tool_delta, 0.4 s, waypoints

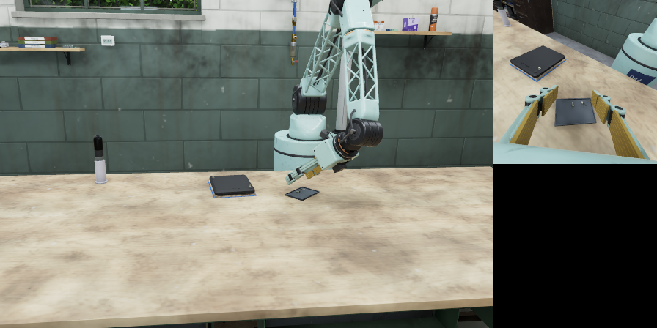R 208 508 1519, -48 63 61, 78 -1 62, 90. Base. Camera 580, 0 29 96, 100 -2 0

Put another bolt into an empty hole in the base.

R497502500508508496500 B500500500
